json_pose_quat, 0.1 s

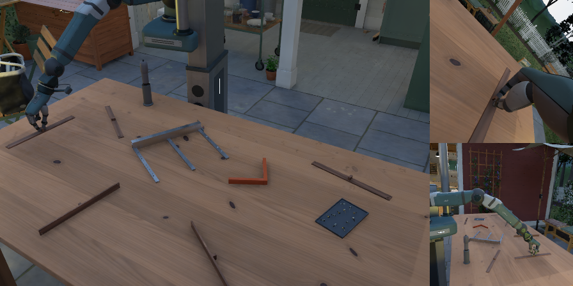R 322 694 75, 5 -1 -100, 30 95 0, 0, tips 15 38 125, 16 56 125, 7 45 63. Base. Camera -791 1693 880, 30 -78 -55, -93 -36 -1
{"arm": {"position": [0.322, 0.694, 0.075], "rotation": [0.028, 0.151, 0.988, -0.003], "gripper": 0.000, "thumb": [0.015, 0.038, 0.125], "index": [0.016, 0.056, 0.125], "middle": [0.007, 0.045, 0.063]}, "base": [0.000, 0.000, 0.000]}

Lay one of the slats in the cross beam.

{"arm": {"position": [0.323, 0.694, 0.090], "thumb": [0.016, 0.047, 0.122], "index": [0.017, 0.048, 0.122]}}
